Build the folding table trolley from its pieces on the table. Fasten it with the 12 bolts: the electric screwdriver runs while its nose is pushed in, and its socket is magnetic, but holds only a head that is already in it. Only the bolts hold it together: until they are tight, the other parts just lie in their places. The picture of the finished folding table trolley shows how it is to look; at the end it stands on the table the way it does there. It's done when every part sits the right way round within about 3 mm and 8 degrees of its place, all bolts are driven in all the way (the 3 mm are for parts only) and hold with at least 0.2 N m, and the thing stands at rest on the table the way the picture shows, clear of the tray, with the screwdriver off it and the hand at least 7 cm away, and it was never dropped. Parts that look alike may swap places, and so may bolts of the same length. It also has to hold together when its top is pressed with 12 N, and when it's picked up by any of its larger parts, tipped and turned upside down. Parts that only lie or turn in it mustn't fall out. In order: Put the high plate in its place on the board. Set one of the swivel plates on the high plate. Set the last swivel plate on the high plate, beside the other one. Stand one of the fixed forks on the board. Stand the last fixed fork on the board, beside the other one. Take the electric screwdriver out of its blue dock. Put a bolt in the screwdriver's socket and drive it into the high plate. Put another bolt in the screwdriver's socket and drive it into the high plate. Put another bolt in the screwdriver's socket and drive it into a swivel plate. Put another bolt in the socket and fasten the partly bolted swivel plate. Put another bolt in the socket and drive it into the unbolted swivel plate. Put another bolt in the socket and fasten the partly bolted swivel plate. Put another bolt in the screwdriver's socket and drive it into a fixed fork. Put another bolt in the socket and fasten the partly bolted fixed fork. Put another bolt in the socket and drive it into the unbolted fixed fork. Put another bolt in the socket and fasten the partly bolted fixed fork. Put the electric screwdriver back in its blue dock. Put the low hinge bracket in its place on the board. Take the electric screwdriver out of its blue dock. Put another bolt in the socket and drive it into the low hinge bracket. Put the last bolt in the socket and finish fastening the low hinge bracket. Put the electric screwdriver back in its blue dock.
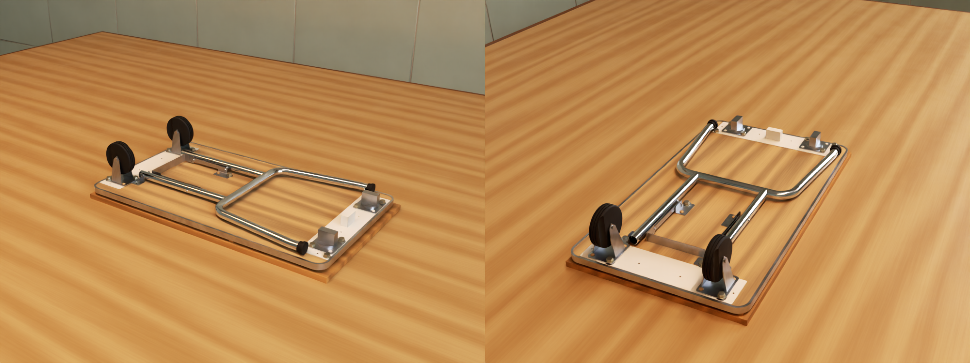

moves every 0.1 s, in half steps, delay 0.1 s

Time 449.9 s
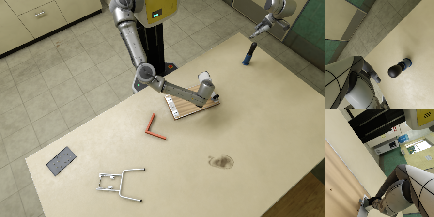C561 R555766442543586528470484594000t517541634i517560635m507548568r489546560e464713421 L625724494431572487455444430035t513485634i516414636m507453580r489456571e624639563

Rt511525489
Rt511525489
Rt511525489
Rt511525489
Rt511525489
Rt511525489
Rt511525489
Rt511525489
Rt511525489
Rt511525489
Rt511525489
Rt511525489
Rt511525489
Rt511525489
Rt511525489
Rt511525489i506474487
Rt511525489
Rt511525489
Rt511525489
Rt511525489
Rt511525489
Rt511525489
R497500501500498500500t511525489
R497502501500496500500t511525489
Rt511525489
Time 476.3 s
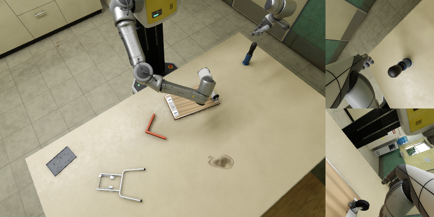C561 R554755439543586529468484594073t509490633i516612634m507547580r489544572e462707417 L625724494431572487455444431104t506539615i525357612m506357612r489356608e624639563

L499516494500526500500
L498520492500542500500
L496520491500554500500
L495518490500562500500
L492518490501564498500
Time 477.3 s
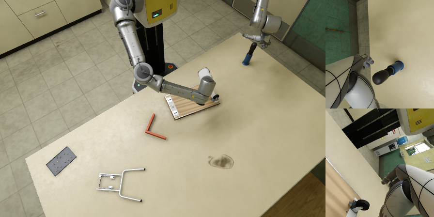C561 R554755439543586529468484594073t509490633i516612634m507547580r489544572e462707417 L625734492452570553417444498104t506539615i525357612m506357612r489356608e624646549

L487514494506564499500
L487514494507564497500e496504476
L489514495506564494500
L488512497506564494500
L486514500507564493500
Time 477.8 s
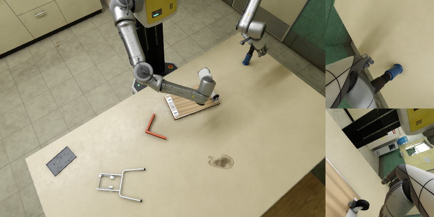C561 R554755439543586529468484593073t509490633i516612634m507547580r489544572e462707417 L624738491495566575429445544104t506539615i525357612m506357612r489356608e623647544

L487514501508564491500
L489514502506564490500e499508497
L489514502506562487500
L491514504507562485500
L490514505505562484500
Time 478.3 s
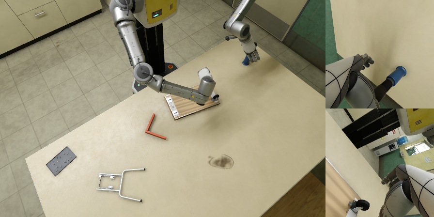C561 R554755439543586529468484594073t509490633i516612634m507547580r489544572e462707417 L624742490546559566461446575104t506539615i525357612m506357612r489356608e624649544

L491514506502562482500e507514519
L493514507499562480500
L497514508496562481500
L499516509496562481500e510532559
L502514511492560479500
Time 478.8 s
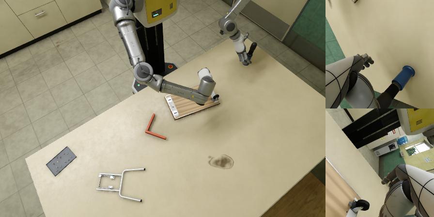C561 R553755439543586529468484593073t509490633i516612634m507547580r489544572e462707417 L624746490584547526501450587104t506539615i525357612m506357612r489357608e626654551

L505512510490558479500e507540585
Re510496506 L508510510487554480500
L511510512486548481500
L511510509486544484500
L515506507489536488500
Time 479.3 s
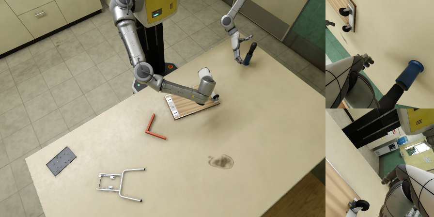C561 R554755439543586529468484594073t509490633i516612634m507547580r489544572e462708418 L625748490592530476536456582104t506539615i525357612m506357612r489357609e627662572

L519504507491528492500
L526502504493516496500
L528500504
L519496500
L506496499500500500500
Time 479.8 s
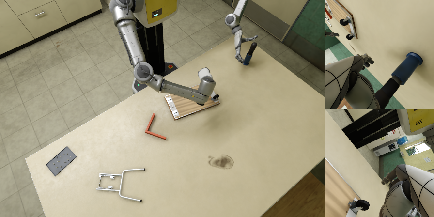C561 R554755439543586529468484594073t509490633i516612634m507547580r489544572e462708418 L631749490588524459548458577104t506539615i525357612m506357612r489357609e626661582

hold
hold
hold
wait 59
L506498502
L519500503
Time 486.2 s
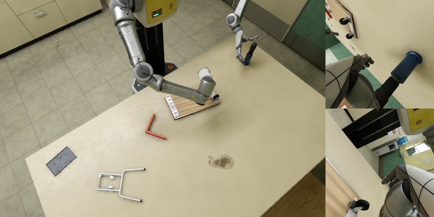C561 R554755439543586529468484594073t509490633i516612634m507547580r489544572e462708418 L631749490588524459548458577104t506539615i525357612m506357612r489357609e626661582

L533500504
L543498504
L544498502
L537498502
L528498501
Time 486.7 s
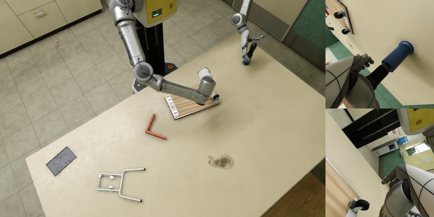C561 R554755439543586529468484594073t509490633i516612634m507547580r489544572e462708418 L642749491588524459548458577104t506539615i525357612m506357612r489357609e625659585

L522498500
L513498501
hold
L499496502
hold
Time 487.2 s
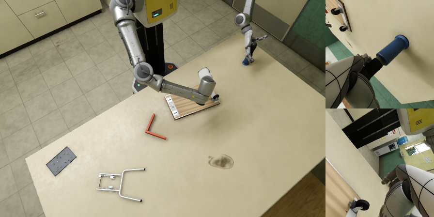C561 R554755439543586529468484594073t509490633i516612634m507547580r489544572e462708418 L646749491588524459548458577104t506539615i525357612m506357612r489357609e625659586

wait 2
Lt501492506i500507503m500502501
Lt504462520i500524508m500513506r499508504
Lt512414520i500538506m499530509r498526510
Lt518389498i501540499m499542507r497545508
Lt516411482i500531495m499537502r498542502
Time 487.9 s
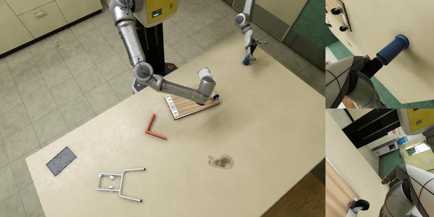C561 R554755439543586529468484594073t509490633i516612634m507547580r489544572e462708418 L646749491588524459548458577081t513481638i525389619m506379620r487375616e625659586

Lt511448476r499527499
Lt504482488i500507498m500509499r500514498
L496498500t503487490i500503499r500508498
Lt504485488i500505499
Lt504482486i499511496m500508497r501510495
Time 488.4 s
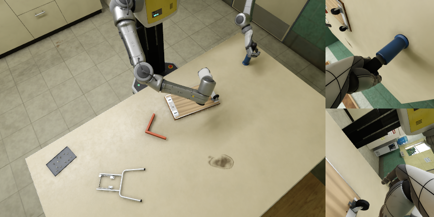C561 R554755439543586529468484594073t509490633i516612634m507547580r489544572e462708418 L646749491588524459548458577000t525420622i525409614m505409620r486414615e625659586

L497498501t504484488i499518492m500516492r501515491
Lt504485488m500515491r501514491
Li500503500m500513490r500513490
L496498500m500511489r500511489
Lm500510489r500510489
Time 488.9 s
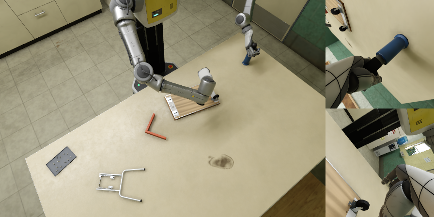C561 R554755439543586529468484594073t509490633i516612634m507547580r489544572e462708418 L647749491588524459548458577000t524421623i525411612m505428608r486434602e625659586

Lm500500501r500508488
Lr500506488
Lr500506488
Li500507496m500501498r500500499
Li500508496m500502498r500500499
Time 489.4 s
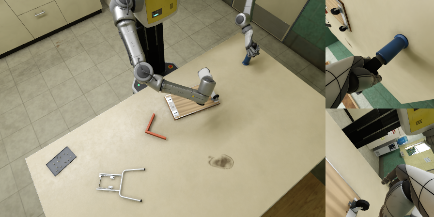C561 R554755439543586529468484594073t509490633i516612634m507547580r489544572e462708418 L647749491588524458548458577000t525420622i525410612m505430607r487445586e625659586

Li500508496m500503497r500501498
Lm500503496r500501498
Li500509497m500504496r500501497
Lm500504496r500501497
Lm500503496
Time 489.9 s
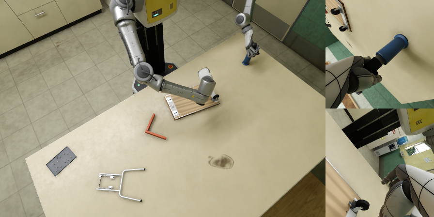C561 R554755439543586529468484594073t509490633i516612634m507547580r489544572e462708418 L647749491588524458548458577000t525420622i525411609m505435601r487445587e625659586

hold
Lm500502497r500501497
Lm500502497
Lm500502497
Lm500502497r500501497
L497494501i499508498m500502497
L497490501m500502497
L497482501m500502497r500501497
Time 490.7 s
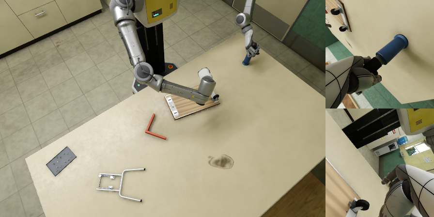C561 R554755439543586529468484594073t509490633i516612634m507547580r489544572e462708418 L647749491588524458548458577000t525420622i525412609m505437594r487446587e625659586

L497474501m500502497r500501497
L497466501m500502497
L496460500m500502497
L497452501
L496446502499498502500m500502497r500501497e492470516
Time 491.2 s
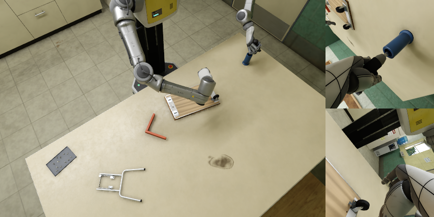C561 R554755439543586529468484594073t509490633i516612634m507547580r489544572e462708418 L646742491588524459548458577000t525420622i525412608m505438593r487447586e624655589

L498442503r500501497
L497442501m500502497
L497446501
L499450502r500501497
L497464501
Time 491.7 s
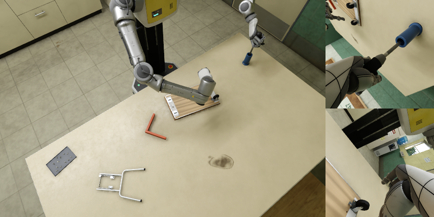C561 R554755439543586529468484593073t509490633i516612634m507547580r489544572e462707418 L646727491588524459547458578000t524420622i525412608m505438592r487447586e621647596

L497482501
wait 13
Li500507499
hold
hold
hold
hold
Li500507499
hold
hold
hold
hold
Li500507499
hold
hold
hold
Li500507499
hold
hold
hold
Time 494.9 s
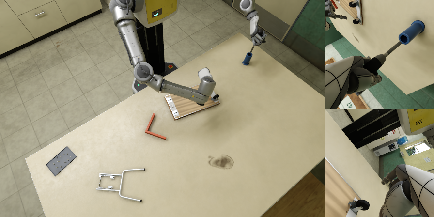C561 R554755439543586529468484594073t509490633i516612634m507547580r489544572e462707418 L647724491588524459547459578000t524420622i525414606m505438592r487447586e620645598

Li500507498
hold
hold
hold
hold
hold
hold
hold
Li500507498
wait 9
L497490501
L497476501
L496464500
L494464501
L494470501
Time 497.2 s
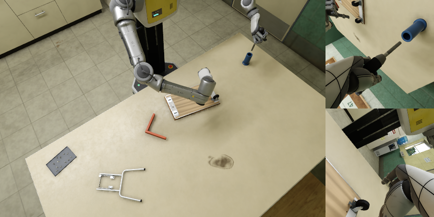C561 R554755439543586529468484594073t509490633i516612634m507547580r489544572e462707418 L647720491588524459547458578000t525420622i525415605m505438592r487447586e619644600

hold
hold
hold
hold
hold
B500498500
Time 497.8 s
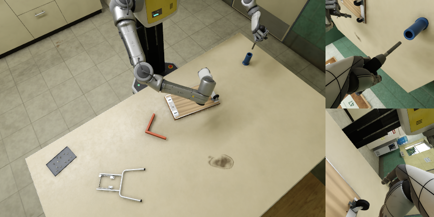C561 R554755439543586529468484594073t509490633i516612634m507547580r489544572e462707418 L647717491588524459547459578000t525420622i525415605m505438592r487447586e618643602

B499493500
B497485500
B496475500
B494466500
L490492496 B493459500
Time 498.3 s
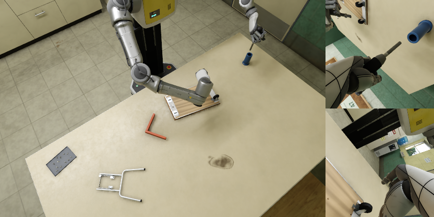C561 R548755437543586529468484594073t509490633i516612634m507547580r489544572e456707415 L641718489588524459547459578000t525420622i525415605m505438592r487447586e612643599

B492452500
B491446500
B489442500
B489437500
R496496502500500500500 B488434500
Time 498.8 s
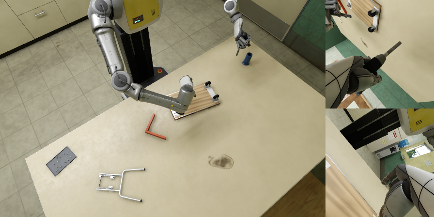C561 R523755425543586529468484594073t509490633i516612634m507547580r489544572e431707403 L616717477588524459547459578000t525420622i525415605m505438592r487447586e587642587

B488432500
B488432499
B488433499
B488434500
B489437500
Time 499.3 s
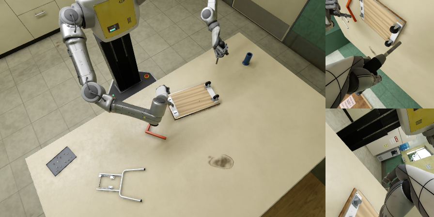C561 R489755409543586529469484594073t509490633i516612634m507547580r489544572e398707388 L582717461588524459547458578000t525420622i525415605m505438592r487447586e553643571

B490442500
B491447500
B492453500
B493460500
B494467500
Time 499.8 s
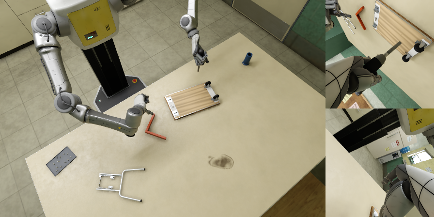C561 R460755396543586529468484594073t509490633i516612634m507547580r489544572e369707375 L553717448588523459547458578000t525420622i525415605m505438592r487447586e525643558

B496475500
B497485500
B499494500
hold
hold
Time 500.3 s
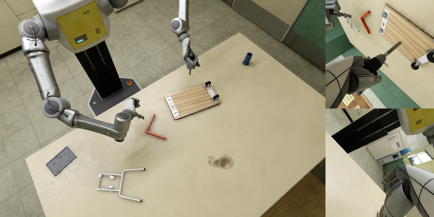C561 R449755391543585529468484594073t509490633i516612634m507547580r489544572e359707370 L542717443588523459547458578000t525420622i525415605m505438592r487447586e514643554

hold
hold
L493494500
hold
hold
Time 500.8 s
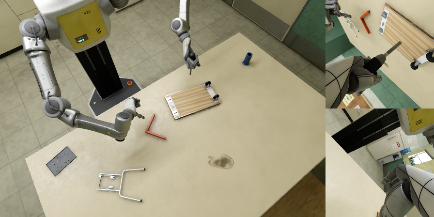C561 R450755391543586529468484594073t509490633i516612634m507547580r489544572e359707370 L543717443588524459547459578000t525420622i525415605m505438592r487447586e514643554

hold
hold
hold
hold
hold
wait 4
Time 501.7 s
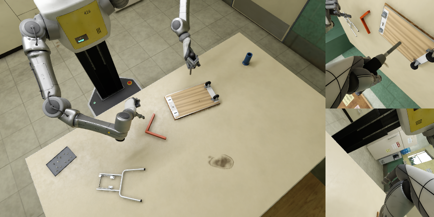C561 R450755391543586529468484594073t509490633i516612634m507547580r489544572e359707370 L543717443588524459547459578000t525420622i525415605m505438592r487447586e514643554

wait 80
R492498497t500504501i500498501
R476498489t501508501i500495501
R455500478t501510501i500492501
R436502466498498503500t502511500i500490500
R425502462497496505500t501509500i500490500
R422500459496496507500t502509497i500490497
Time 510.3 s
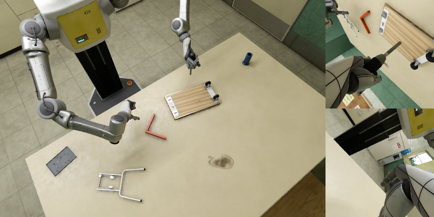C561 R441755387542586528468485594058t510501634i516602636m507547580r489544572e351707367 L543717443588524459547459578000t525420622i525415605m505438592r487447586e514643554

R418500457496494510500t502509494i500490494
R416500456496494510500t502510491i500490491
R415498455494494510500t502510491i500491491
R416496456494492510500t502510494i501491494
R416494456494492510500t502509497i501490498
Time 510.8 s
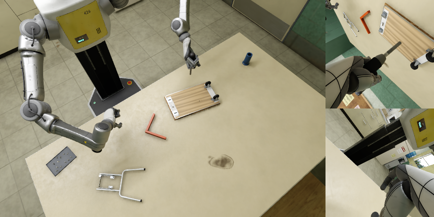C561 R419755375534590526465486593033t514517625i516585626m507547580r489544572e336702363 L543717443588524459547459578000t525420622i525415605m505438592r487447586e514643554

R416492456492492512500i501490500
R415492455492492512500i501489500
R415494455492492512500t500503500i501489500
R416498456492492512500t501503500i501494500
R419500456491492511500t501506500i501494500
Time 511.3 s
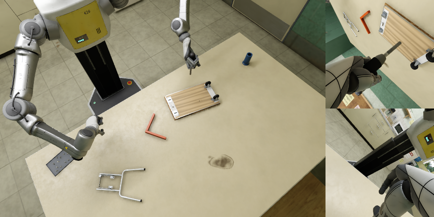C561 R396754362524595522460489591016t516526622i518569624m507547580r489544572e323695360 L543717443588524459547459578000t525420622i525415605m505438592r487447586e514643554

R419500456490492512500t501508500i500496500
R420498458490492512500t501510500
R417498459490492512500t501505500
R415500458490492512500t501505500i500499499e474462496
R416502456490492512500t500502499i501496498r500500499
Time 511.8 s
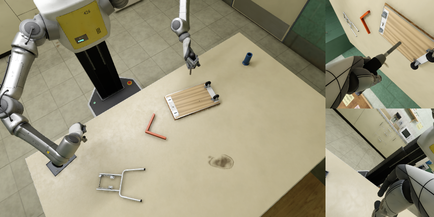C561 R374755350513598515454492589003t517536622i519563624m507547580r489544572e312687360 L543717443588524459547459578000t525420622i525415605m505438592r487447586e514643554

R418506457489490514500t500505498i501493497m500500497r500500497
R422508459487490513500t500501500i500500501m500500501r501500500
R428508461487492513500i499502501r500500501
R433512464488492511500
R438518470488490511500i500501500
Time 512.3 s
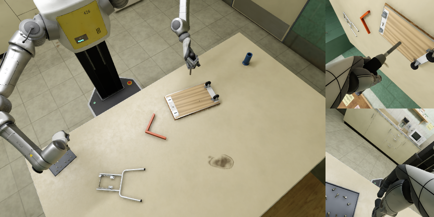C561 R352757338500600505448496585000t518540622i519561624m507547580r489544571e305680360 L543717443588524459547458578000t525420622i525415605m505438592r487447586e514643554

R449526477489492510500
R463532484490494508500
R478534490494496506500
R488534497496498502500
R494528501
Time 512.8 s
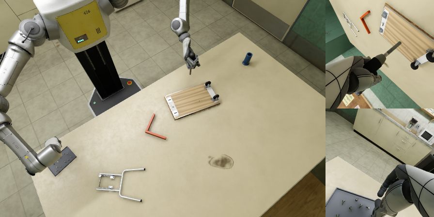C561 R340764332493600497443498582000t518539622i519562624m507547581r489544571e303681361 L543717443588524459547458578000t525420622i525415605m505438592r487447586e514643554

R498514503
R499502502
hold
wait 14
R499500502
R501514503500504500500
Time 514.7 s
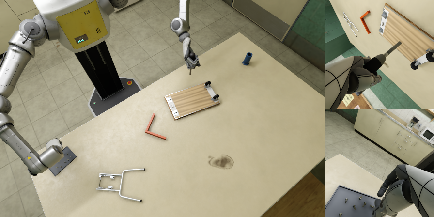C561 R339768332492600496442499582000t518539622i519562624m507547581r489544571e303683361 L543717443588524459547458578000t525420622i525415605m505438592r487447586e514643554

R500534504499508502500
R500544504499508502500
R501544503
R499534502
R499524502
